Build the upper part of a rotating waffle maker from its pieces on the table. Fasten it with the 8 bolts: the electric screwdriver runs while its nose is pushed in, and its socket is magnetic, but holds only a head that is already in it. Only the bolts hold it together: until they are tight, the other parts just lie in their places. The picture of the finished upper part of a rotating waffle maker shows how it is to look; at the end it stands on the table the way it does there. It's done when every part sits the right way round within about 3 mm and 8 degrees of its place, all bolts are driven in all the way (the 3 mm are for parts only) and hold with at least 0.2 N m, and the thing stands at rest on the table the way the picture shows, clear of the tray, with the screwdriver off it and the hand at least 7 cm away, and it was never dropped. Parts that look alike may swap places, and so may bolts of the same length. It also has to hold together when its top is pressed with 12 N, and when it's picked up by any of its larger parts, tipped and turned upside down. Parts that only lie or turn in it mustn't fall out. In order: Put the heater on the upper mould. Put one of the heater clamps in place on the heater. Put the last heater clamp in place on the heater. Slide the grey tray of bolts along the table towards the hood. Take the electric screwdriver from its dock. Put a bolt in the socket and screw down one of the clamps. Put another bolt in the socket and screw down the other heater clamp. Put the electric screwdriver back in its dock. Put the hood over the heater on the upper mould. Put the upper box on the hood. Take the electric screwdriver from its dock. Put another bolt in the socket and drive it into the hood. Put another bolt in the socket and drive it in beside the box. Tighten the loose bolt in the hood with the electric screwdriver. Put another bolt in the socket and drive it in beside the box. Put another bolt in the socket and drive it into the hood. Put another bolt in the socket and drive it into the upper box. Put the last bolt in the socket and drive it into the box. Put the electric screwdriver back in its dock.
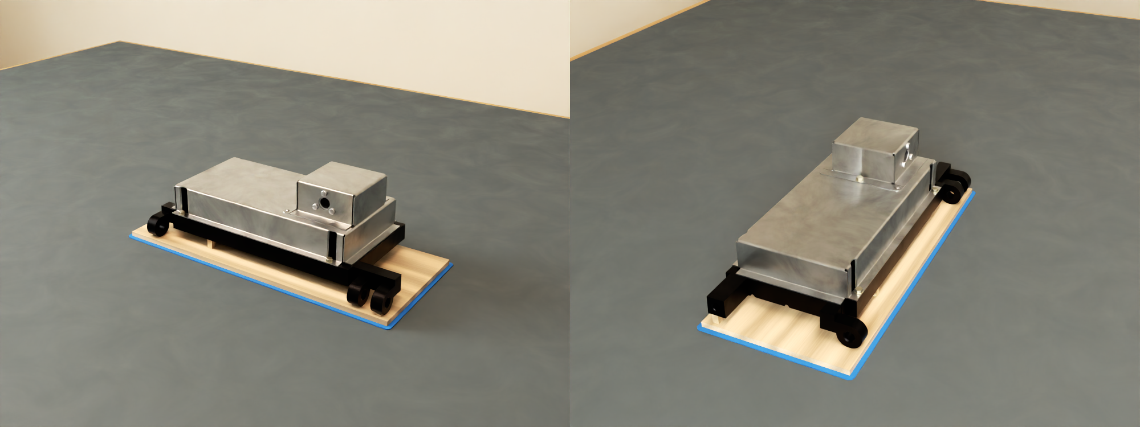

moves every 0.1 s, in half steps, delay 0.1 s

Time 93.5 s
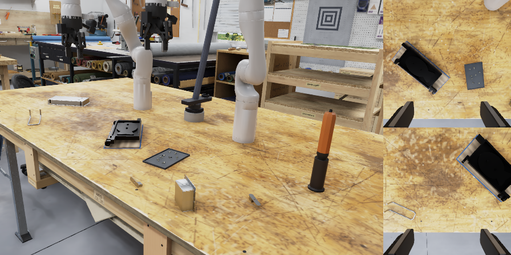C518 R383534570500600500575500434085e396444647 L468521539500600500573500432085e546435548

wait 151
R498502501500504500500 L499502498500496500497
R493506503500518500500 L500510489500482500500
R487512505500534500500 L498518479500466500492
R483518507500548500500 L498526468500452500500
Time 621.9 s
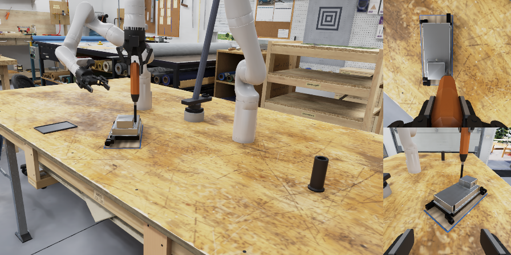C518 R398573606571539442437499423085e353489709 L448542543500600501600500510032e524442536

L497504499
L500504500
L500504500
L500504500
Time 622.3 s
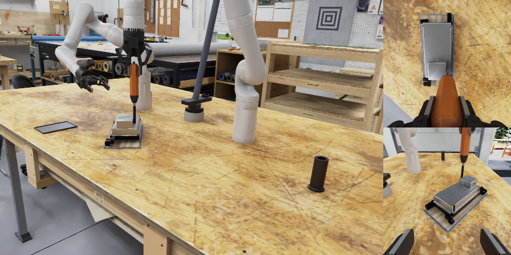C518 R398573606571539442437499423085e353489709 L448543543500600501600500509032e523442536

L500504500
L500506500
L500506500
L500498500
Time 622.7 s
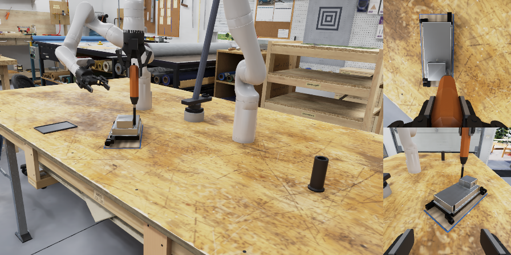C518 R398573606571539442437499423085e353489709 L448544543500600501600500509032e523442536

hold
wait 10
L504500498
L506502498
hold
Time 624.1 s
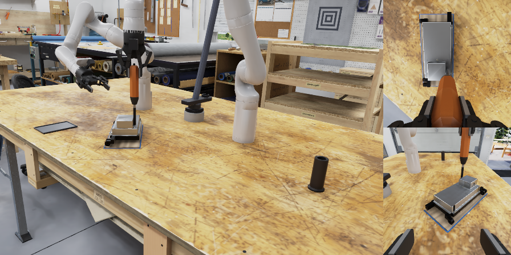C518 R398573606571539442437499423085e353489709 L448544543499600501600501510032e524442536

hold
L500500500
L498500501
hold
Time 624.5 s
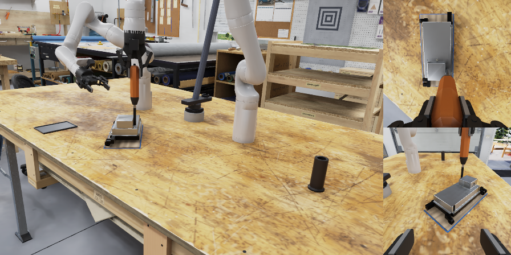C518 R398573606571539442437499423085e353489709 L448545543499600501600501510032e524442536

hold
hold
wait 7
L501500502
L503500503
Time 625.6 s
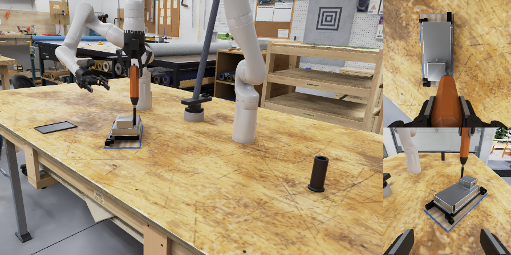C518 R398573606571539442437499423085e353489709 L448545543499600501600500510032e523442536

hold
hold
L500500500
L497500499
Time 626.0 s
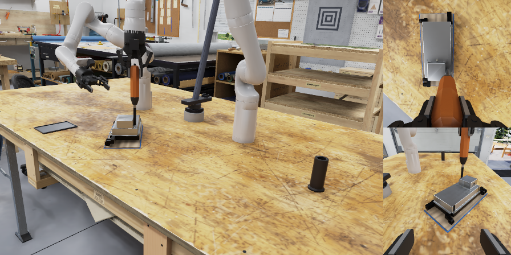C518 R398573606571539442437499423085e353489709 L448545543499600500600501509032e524442536

hold
hold
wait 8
L500502500
L500504500
